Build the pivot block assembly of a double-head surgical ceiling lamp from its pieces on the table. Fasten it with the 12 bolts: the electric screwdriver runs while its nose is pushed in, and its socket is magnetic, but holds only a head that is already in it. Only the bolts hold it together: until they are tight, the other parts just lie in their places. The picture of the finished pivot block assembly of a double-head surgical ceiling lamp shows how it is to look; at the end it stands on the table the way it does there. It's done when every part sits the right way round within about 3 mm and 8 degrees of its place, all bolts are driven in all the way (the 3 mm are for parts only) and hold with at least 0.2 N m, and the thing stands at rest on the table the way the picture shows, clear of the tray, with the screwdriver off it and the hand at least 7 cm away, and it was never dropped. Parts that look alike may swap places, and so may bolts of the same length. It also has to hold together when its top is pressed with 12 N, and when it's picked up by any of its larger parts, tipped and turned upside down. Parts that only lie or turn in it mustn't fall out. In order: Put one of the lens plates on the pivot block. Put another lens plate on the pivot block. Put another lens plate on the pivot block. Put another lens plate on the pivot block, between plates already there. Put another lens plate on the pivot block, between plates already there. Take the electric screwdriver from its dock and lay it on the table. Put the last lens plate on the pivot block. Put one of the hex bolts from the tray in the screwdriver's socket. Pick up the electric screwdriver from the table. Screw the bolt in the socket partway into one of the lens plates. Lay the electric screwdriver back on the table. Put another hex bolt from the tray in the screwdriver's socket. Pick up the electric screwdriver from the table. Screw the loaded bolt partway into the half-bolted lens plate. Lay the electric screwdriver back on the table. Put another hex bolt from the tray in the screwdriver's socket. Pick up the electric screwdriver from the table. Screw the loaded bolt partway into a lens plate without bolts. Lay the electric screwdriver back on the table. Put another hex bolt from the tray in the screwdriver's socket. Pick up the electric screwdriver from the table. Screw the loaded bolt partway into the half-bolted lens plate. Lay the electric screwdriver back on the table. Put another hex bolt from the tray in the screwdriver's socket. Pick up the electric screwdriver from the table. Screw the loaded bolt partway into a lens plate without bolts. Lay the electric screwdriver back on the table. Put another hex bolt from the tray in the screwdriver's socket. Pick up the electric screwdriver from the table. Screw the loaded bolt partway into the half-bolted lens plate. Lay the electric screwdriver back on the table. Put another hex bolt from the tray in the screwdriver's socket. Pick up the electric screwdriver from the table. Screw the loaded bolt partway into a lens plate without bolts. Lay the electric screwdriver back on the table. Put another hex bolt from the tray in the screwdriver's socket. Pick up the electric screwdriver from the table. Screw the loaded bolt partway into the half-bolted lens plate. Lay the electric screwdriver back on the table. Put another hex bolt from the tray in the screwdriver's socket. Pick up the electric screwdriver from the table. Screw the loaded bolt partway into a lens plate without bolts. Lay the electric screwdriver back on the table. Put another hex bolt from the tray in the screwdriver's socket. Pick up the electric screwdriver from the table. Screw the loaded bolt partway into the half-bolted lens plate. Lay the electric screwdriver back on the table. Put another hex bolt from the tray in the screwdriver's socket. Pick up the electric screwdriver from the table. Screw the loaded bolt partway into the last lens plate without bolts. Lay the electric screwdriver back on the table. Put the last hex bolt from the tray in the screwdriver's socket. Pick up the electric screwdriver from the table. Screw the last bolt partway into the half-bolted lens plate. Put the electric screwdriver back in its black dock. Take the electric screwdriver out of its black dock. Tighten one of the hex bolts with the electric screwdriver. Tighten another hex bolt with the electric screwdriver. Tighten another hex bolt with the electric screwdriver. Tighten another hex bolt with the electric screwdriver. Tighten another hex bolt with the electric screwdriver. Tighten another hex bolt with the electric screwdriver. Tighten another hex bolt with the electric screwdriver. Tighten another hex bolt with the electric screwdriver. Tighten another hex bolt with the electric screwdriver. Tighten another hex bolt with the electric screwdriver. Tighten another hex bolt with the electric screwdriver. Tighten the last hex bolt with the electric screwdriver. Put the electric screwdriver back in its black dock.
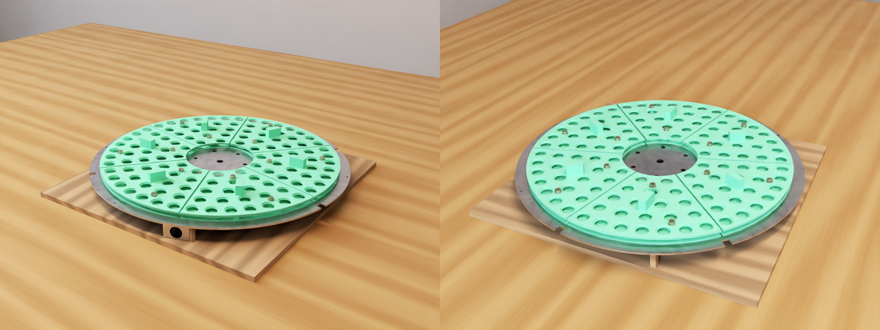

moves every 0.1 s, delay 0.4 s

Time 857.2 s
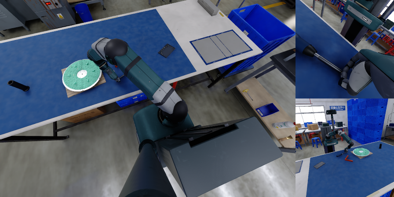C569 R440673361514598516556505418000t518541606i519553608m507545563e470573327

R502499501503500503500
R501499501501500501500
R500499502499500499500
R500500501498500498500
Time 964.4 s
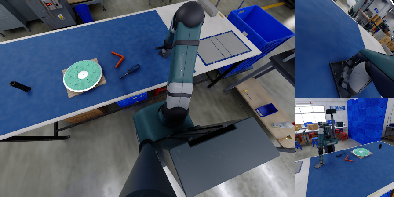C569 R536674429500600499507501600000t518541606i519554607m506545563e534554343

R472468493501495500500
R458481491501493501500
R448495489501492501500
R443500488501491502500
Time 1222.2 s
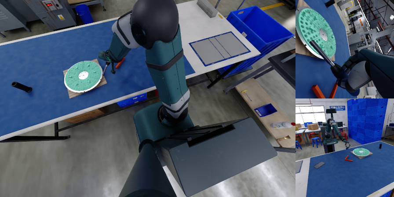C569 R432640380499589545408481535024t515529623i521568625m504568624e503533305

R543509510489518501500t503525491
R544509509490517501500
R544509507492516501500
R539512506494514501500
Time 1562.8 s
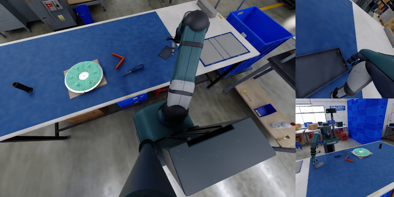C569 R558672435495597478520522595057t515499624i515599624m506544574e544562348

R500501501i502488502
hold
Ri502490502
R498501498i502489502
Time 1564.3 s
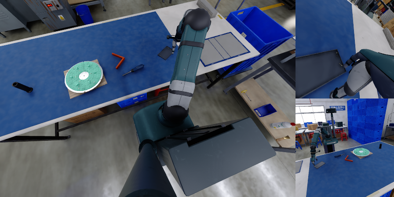C569 R558668435496598479519521596050t515499624i516585626m506544574e544560346

R502507508t500510486i501491495
R501504504t501512493i501489499
Rt500510497i501488500
Rt501512499i501488500
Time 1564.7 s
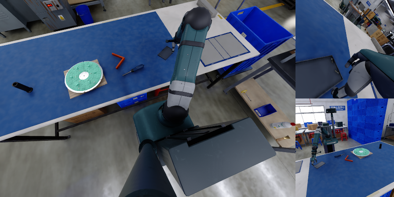C569 R559670441501600503520497598038t516508620i516579612m506544574e544559346

Ri501495500
Ri501495500
Rt500505500
Rt500502500i500499500
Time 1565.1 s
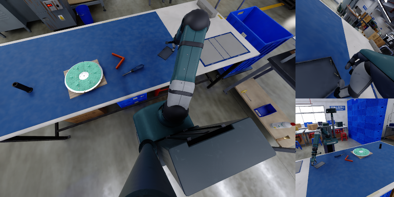C569 R560671444501600506520494598019t517522607i517568608m506544574e544561347

Rt500499499i500495498m500500499
Rt501505497i501491496m500500497
Rt502511494i503486493
Rt501512495m500500497
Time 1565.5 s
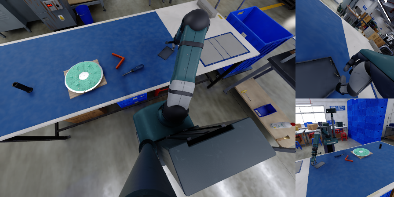C569 R560671444501600506520494598007t517531606i518560608m506544574e544561347

Rt500496502i498507503m500499500
Rt500496503m500500503
hold
Rt500499502
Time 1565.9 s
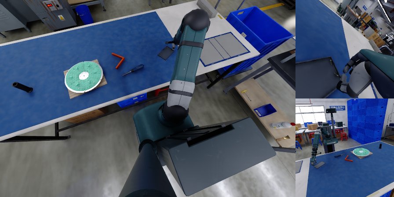C569 R560671444501600506520494598000t518536604i520552604m506544572e544561347

hold
Ri500501501
R498503501500498499500
R496508503500495497500
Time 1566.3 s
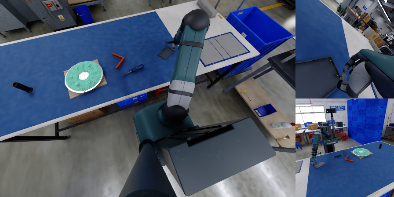C569 R560671444501600506520494598001t518535605i519558607m506543573e544561347

R495512505500493495500
R495514505499493495500
R496513503499495497500
R497512501
R499509500
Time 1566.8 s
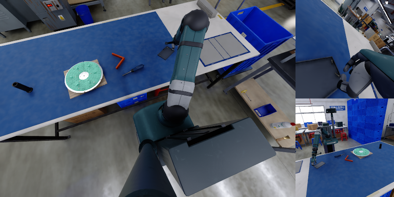C569 R559673444503600506517493598002t518534607i518560608m506544574e544562348

R500507500
R500506499
R500506499
hold
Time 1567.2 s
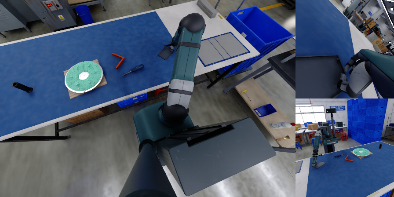C569 R558678445508600505509494599002t518534607i518560608m506544574e543566351

Ri499502502
hold
hold
Ri499502503
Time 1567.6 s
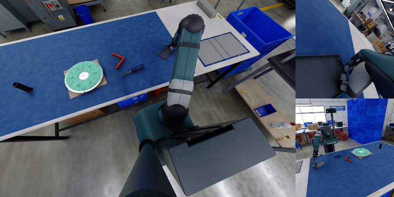C569 R558679446508599506509493599002t518534607i519559606m506544574e543567351

hold
R500504499
Ri499503504
R500504499i499503503
hold
hold
Ri499504503
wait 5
R500504500i499504503
R500503500
R501502500
hold
Ri499504502
hold
hold
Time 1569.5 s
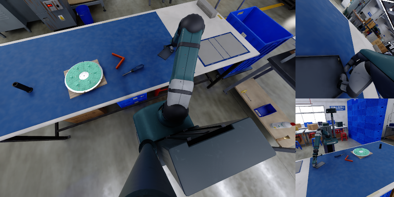C569 R557679446508600506509493599002t518534607i518559608m506544574e543567351

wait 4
Ri499504501
Rt500501499i500500499
Rt500503498i501496498m500500498
Rt500504498m500500497
R500502499i501495499m500500497
R500502499m500500497
Rm500500497
Rt500501500i500499500m500500497
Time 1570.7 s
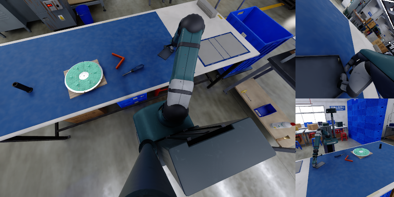C569 R558679446508600506509493599001t518536606i518559607m506544573e543567351

Rt500501500i500499500m500500497
Rt500501500m500500497
Rt500502500i500499500m500500497
Ri500498500m500500497
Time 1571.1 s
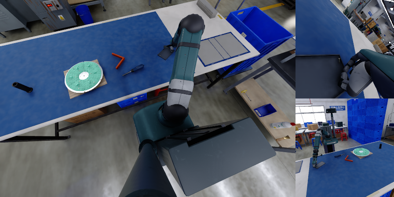C569 R558679446508600506509494599000t518538605i519555606m506544569e543567351

hold
Rt500502499m500501498
Ri500498500
hold
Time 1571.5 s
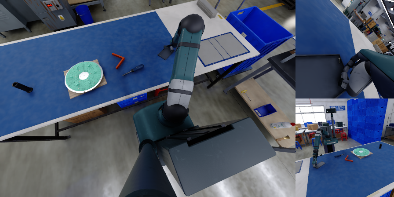C569 R558679446508600505509494599000t518540605i519554606m507544565e543567351

hold
Rt500502500
hold
hold
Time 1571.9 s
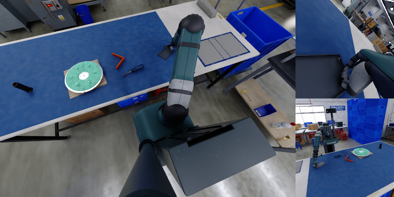C569 R558679446508600506509494599000t518540605i519553606m507545563e543567351

Rt500503499
Ri500498500
hold
hold
